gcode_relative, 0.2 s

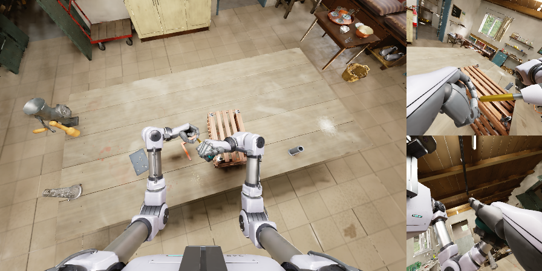R 291 6 370, -79 61 -10, 41 64 65, 0, tips 65 97 79, 21 35 74, 5 31 68, -10 31 66, -28 43 73. L 445 28 226, -40 -76 -51, -90 42 7, 0, tips 16 -40 108, 21 -51 109, 5 -44 68, -12 -41 60, -27 -39 55. Base. Head 0 69. Camera 216 0 869, 36 0 -93, 0 -100 0

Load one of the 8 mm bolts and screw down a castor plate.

T1 G91 G1 X0.0 Y0.0 Z0.0 A0.0 B0.0 C0.0 S0.4
T2 G91 G1 X-0.7 Y-0.5 Z1.6 A0.0 B0.0 C0.0 S0.3
